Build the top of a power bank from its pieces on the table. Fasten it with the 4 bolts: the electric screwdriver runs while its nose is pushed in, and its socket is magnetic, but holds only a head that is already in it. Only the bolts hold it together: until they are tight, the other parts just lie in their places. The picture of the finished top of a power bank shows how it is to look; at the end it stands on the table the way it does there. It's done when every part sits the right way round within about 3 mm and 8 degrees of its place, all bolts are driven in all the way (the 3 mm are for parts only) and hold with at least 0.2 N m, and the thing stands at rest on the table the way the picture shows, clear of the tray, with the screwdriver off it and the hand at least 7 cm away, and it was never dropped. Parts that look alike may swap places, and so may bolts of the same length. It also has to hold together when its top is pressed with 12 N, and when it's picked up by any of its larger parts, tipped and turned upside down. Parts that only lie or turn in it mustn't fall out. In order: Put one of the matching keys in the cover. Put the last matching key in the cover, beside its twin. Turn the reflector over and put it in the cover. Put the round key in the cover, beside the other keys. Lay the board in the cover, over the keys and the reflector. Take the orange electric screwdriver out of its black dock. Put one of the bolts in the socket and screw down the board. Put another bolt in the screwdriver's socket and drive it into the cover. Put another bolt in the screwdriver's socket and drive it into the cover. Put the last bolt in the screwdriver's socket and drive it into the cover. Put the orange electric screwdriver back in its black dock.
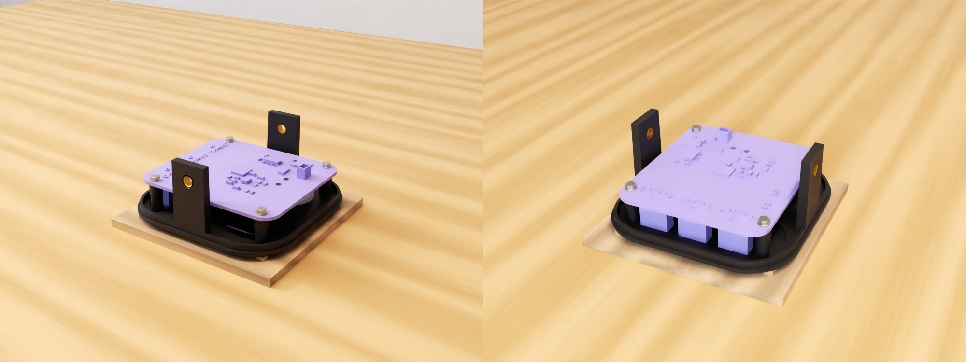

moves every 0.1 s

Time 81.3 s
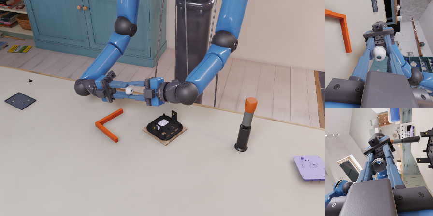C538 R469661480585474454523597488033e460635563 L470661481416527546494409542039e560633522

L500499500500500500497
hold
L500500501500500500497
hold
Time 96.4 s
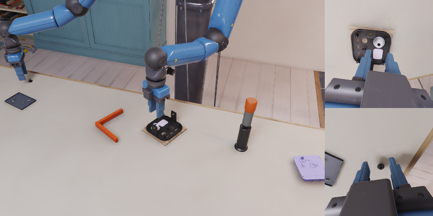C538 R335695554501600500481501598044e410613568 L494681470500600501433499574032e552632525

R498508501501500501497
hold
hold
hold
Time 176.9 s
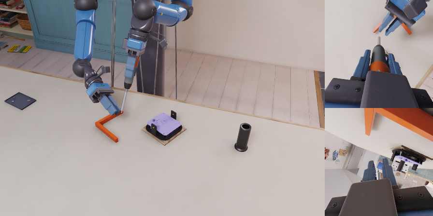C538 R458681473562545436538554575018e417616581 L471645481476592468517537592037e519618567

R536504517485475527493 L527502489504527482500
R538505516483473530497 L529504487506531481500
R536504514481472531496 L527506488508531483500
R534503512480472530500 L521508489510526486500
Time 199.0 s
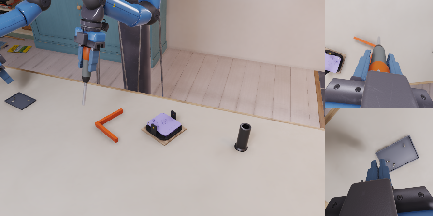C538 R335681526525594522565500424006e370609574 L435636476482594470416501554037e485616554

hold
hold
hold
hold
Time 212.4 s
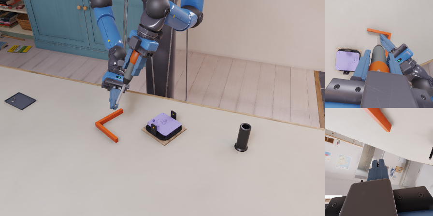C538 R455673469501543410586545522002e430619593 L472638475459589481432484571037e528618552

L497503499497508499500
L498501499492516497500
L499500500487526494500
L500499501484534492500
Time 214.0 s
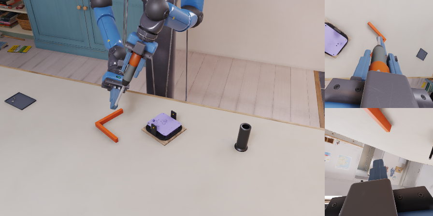C538 R455673469501543410586545522000e430619593 L471639474458589481410462521037e529618552

hold
hold
hold
hold
R500499501500500500504
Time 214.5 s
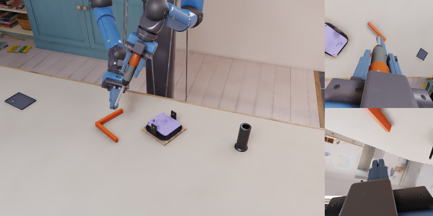C538 R455673469501543410586545522002e430619593 L471639474458589481410462521036e528618552

hold
hold
L500499500
hold
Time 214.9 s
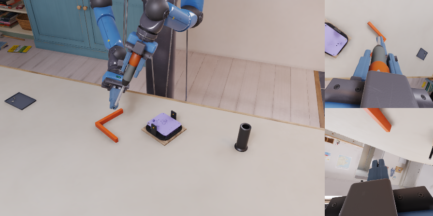C538 R455673469501543410586545522002e430619593 L471639474458589481410462521036e528618552

hold
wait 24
R500500500499500500516
hold
R500500500500500500500
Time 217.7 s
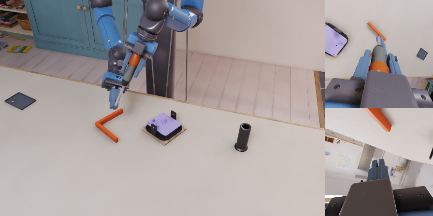C538 R455673469501542409586545522010e430619593 L471639474458589481410462521036e528618552

hold
hold
R500498503 L501496501
R500497506 L503493502
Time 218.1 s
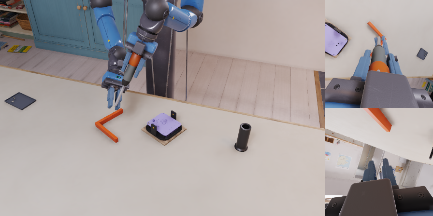C538 R455672469501543410586545522018e430619593 L471639475458589481410462521036e528618552

R501494508501502496500 L510492502502496500500
R503492509502505490496 L519493501504491499500
R508493504503510480500 L530499499507481497500
R512496498505515470493 L540507498510471495500
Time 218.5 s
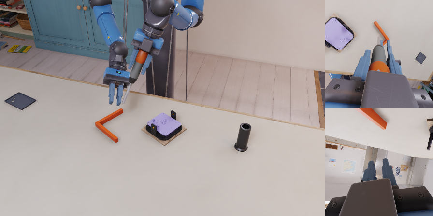C538 R457670472500545411594530516018e429619596 L479637475463591481407463505036e529618552

R517500493508518464500 L548512497511464495500
R521505492510518461504 L552514498512460495500
R525508493511518460500 L553515500512458494500
R527509495512518461500 L552514502510458493500
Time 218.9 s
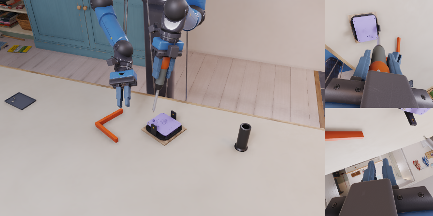C538 R466672469506555417595472488016e432619589 L501643474482597482419475447036e531619555

R529509496514519461504 L544513502509463494500
R530509497515519461504 L534514501509470495500
R532508497516520462504 L521516497510481495500
R533507498517520463500 L509516492510491496500
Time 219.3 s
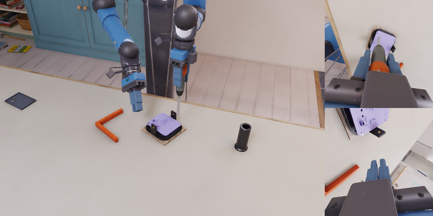C538 R479676467518566427557432453005e436618581 L516650474497600491450491414036e531618553

R535505499518520464497 L502514491508497498500
R535504499519520465500 L499509494505500499500
R535503499521521465500 L499504497
R535503500522521466500 L499500500
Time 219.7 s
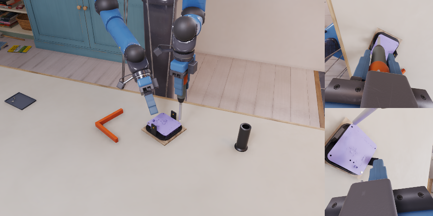C538 R495678466534571438498435424000e441616572 L517655471500600500452500413036e530618547

R531506500520519471500 L500498501500500500500
R525511500517515477500
R516516499511510485500
R507519499505505493500
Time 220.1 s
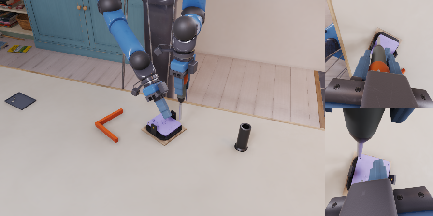C538 R506683466545571447460463416000e445613564 L517655471500600500452500412036e530618547

R502516500502502497500
R500511501
R500506501
hold
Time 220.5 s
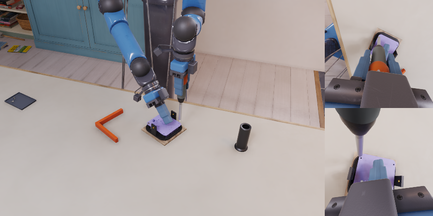C538 R506688466546571447457465416000e447611561 L517655471500600500452500413036e530618547

hold
hold
hold
hold
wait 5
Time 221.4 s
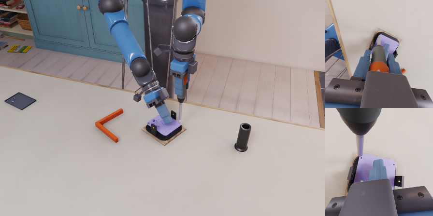C538 R507688466546571447458465416000e447611561 L517655471500600500452500413036e530618547

hold
hold
hold
hold
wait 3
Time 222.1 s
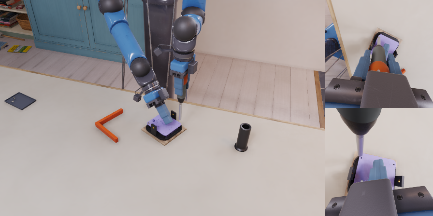C538 R507688466546571447458465416000e447611561 L517655471500600500452500413036e530618547

hold
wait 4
L499499500
R499501500 L498501500
R498502500 L498502499
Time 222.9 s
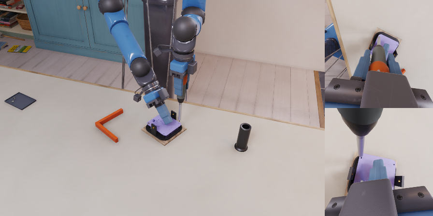C538 R507689466546571447458465416000e447611561 L517655471500600500452500413036e530618547

R498503501 L498503499
R498504501 L497503499
R499504501 L497503500
R500503500 L498502500
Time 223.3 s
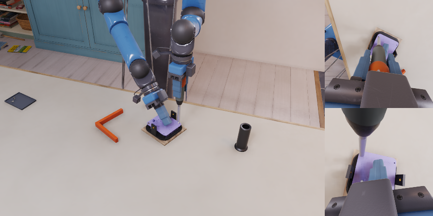C538 R506690466546571447458465416000e447611561 L515657470500600500452500413036e530618547

R500501500 L499502500
L500503500
L500504500
L500504500
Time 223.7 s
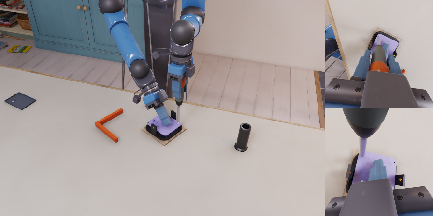C538 R506690466546571447458465416000e447611560 L515658470500600500452500413036e530618547

L500504500
hold
hold
hold
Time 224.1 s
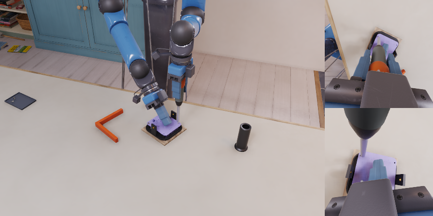C538 R506690466547571447458465416000e447611560 L515658470500600500452500412036e530618547

hold
hold
hold
hold
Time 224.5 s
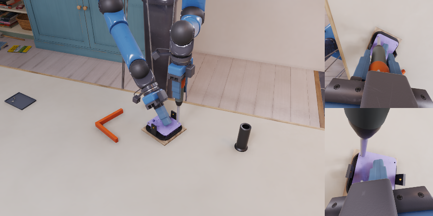C538 R506690466546571447458465416000e447611560 L515658470500600500452500412036e530618547

hold
hold
hold
hold
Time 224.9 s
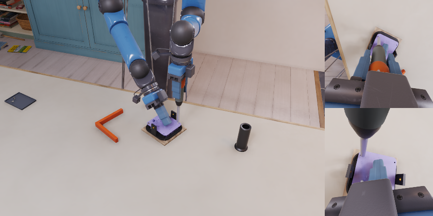C538 R505690466546571447458465416000e447611560 L515658470500600500452500413036e530618547

hold
hold
hold
hold
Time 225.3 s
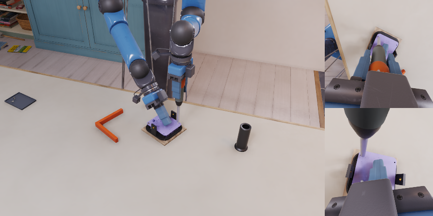C538 R505690466546571447458465416000e447611560 L515658470500600500452500413036e530618547

hold
hold
L501501501
L501500501
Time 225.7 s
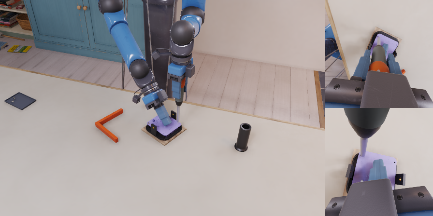C538 R505691466546571447458465416000e447611560 L515658470500600500452500412036e530618547

L501499501
L502500501
L502501502
L502502502
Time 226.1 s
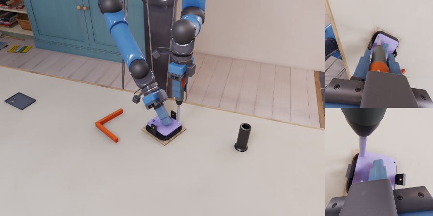C538 R505691466546571447458465416000e447611560 L515657471499600499452499413036e530618547

L501502501
L501502500
hold
L502502500
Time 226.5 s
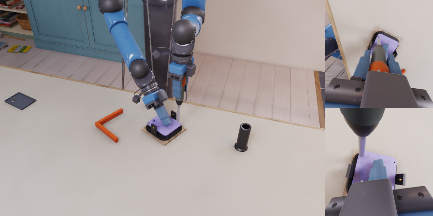C538 R505691466546571447458465416000e447611560 L515657471499600499452499413036e530618547

L502502501
hold
L501502502
L500502502
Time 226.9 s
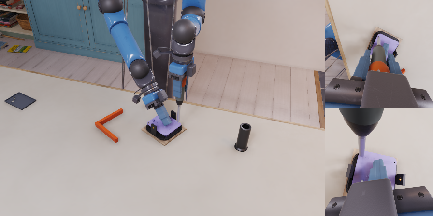C538 R505691466546571447458465416000e447611560 L516657471499600499452499413036e530618548

hold
L500502500
hold
L501502500
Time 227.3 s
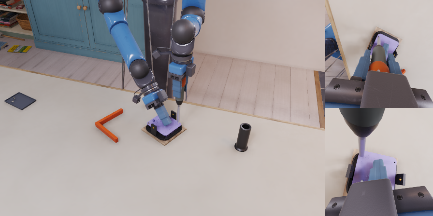C538 R505691466546571447458465416000e447611560 L515657471499600499452499413036e530618547

L501503500
L501504500
L501504501
hold
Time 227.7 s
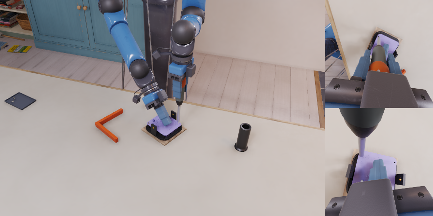C538 R505690466546571447458465416000e447611560 L516658471499600500452499413036e530618547

hold
hold
hold
hold
